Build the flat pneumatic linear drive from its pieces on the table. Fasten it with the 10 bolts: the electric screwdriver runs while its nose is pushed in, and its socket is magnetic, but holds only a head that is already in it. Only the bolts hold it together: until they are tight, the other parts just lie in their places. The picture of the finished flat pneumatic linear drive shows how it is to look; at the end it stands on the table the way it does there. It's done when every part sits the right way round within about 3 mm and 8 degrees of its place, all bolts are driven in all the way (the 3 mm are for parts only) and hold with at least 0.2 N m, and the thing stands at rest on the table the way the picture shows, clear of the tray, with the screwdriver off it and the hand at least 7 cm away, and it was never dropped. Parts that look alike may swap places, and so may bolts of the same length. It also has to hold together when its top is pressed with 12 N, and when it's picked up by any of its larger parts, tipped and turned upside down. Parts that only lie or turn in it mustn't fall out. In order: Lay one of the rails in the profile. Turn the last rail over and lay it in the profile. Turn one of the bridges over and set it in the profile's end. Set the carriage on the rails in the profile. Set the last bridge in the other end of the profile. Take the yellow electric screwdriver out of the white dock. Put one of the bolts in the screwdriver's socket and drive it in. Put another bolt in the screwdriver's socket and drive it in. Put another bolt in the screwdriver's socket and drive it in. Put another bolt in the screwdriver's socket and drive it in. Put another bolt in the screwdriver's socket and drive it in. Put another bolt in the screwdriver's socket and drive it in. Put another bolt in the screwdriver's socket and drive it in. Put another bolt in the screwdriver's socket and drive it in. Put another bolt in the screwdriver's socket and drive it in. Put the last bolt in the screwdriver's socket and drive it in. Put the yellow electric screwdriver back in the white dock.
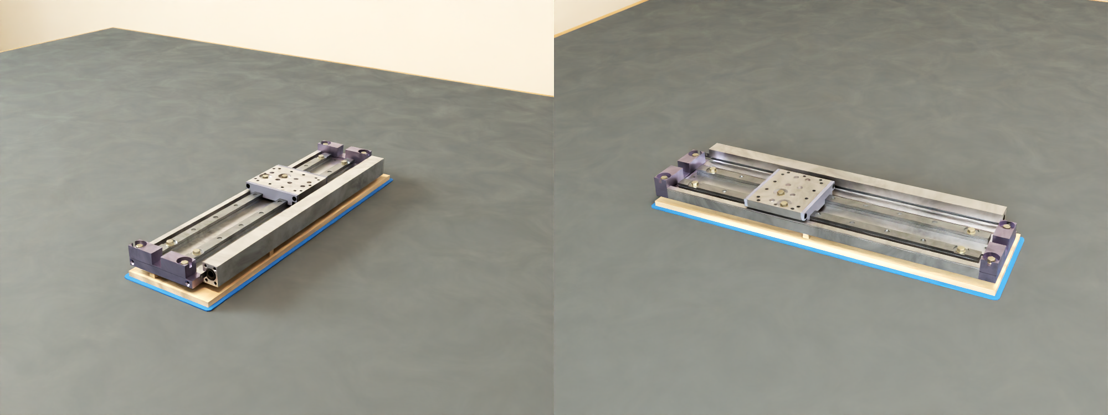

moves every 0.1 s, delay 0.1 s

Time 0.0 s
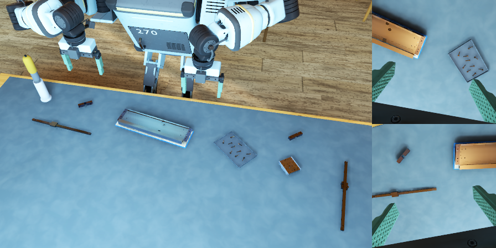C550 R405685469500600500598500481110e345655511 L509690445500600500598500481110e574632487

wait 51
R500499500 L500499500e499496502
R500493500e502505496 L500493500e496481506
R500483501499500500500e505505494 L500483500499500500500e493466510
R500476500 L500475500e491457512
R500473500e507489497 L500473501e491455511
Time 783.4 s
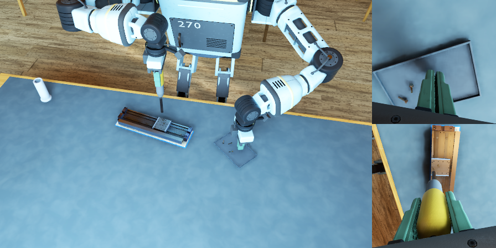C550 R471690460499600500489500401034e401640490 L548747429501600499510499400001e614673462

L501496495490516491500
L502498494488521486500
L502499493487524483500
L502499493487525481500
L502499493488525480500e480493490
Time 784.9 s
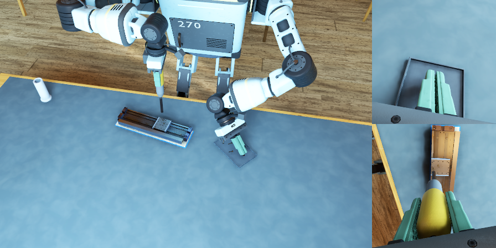C550 R471690460499600500489500401034e401640490 L550746421547564439420500439001e590670453

L500501501500500500514
hold
L500500500
hold
hold
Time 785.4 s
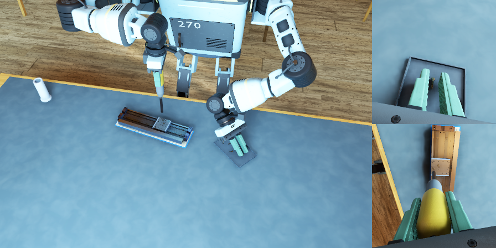C550 R471690460499600500489500401034e401640490 L550747421547564439421500439015e590670453

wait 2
L500498500
L500496500501500501500
L499495500505500504500
L498496501511500507500
L498498502517500512500
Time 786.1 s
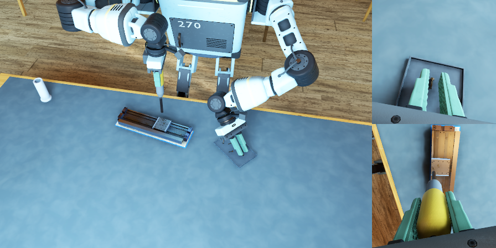C550 R471690460499600500489500401034e401640490 L550745421543571445421501439015e593668453

L498501503522500516500
L499502503524500518500
L499501503525500518500
L498499503525500518500
L497499504523500517500e518497507
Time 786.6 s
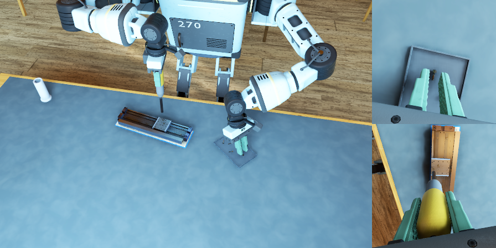C550 R471690460499600500489500401034e401640490 L549745423515597482420501439015e608665457

L497500503517500513500
L498500502511500509500
L499501502506500505500
hold
L500500500
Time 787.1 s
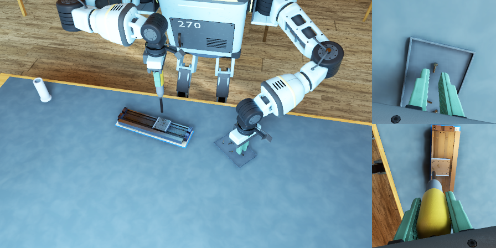C550 R471690460499600500489500401034e401640490 L548746424500600501420500440015e612665459

hold
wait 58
L500500500500500500494
L500501500
L500502500
L500503501
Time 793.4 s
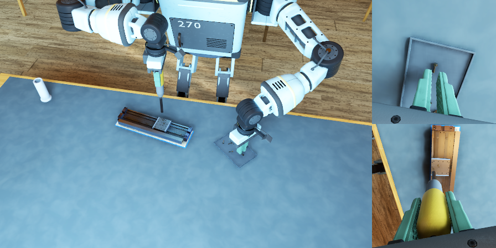C550 R471690460499600500489500401034e401640490 L548746424500600500420500440009e612665459

L500504501500501500500
L501504501
L501504500
L501506500
L500507500
